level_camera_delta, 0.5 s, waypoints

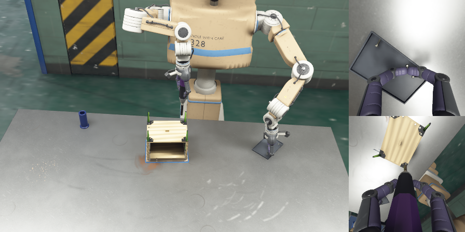R 70 1090 1397, 4 100 3, -45 -1 89, 26, tips 0 -26 146, 0 17 146. L 522 1415 1336, 14 99 -1, -4 0 -100, 0, tips 0 8 130, 0 -6 130. Base. Camera 1416, 2 66 75, 100 -3 0

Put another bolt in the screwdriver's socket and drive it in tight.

R500499500500500500485t500526489i500462478 L500501500t500498499i500505497 B500500500
